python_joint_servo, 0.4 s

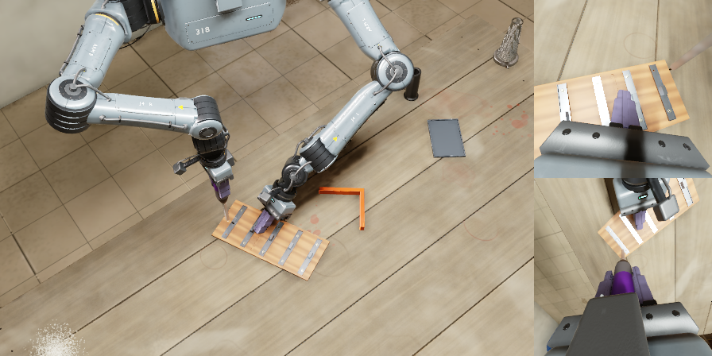R joints 97 31 -116 121 -67 -6 73, 366 -132 223, 0 1 -100, 96 26 0, 34. L joints 47 27 -97 89 -19 -19 -125, 410 -51 38, 22 -60 -77, -94 -34 0, 0. Torso joints 672. Base. Camera 1318 -188 1563, -57 11 -81, 28 96 -7
right.servo_j([1.700, 0.537, -2.030, 2.119, -1.167, -0.102, 1.268])
right.gripper.move(0.034)
left.servo_j([0.829, 0.467, -1.695, 1.554, -0.335, -0.324, -2.185])
left.gripper.move(0.000)
torso.move(0.672)
base.move(0.000, 0.000, 0.000)

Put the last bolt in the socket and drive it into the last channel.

right.servo_j([1.620, 0.576, -2.018, 2.044, -1.164, -0.149, 1.580])
right.gripper.move(0.000)
left.servo_j([0.817, 0.447, -1.702, 1.516, -0.319, -0.313, -2.198])
